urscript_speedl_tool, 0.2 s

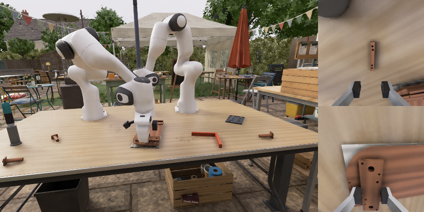R -66 341 738, 2 99 14, 10 -15 98, 32. L -134 311 1113, 0 100 -1, 93 0 -38, 36. Camera 380, -1 25 97, 100 3 0

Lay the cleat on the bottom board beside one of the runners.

speedl(in_tool([-0.003, 0.001, 0.001, 0.05, 0.01, -0.01]), a=5) # right
rq_move(254) # right
speedl(in_tool([0.000, 0.000, 0.000, 0.00, 0.00, 0.00]), a=5) # left
rq_move(141) # left
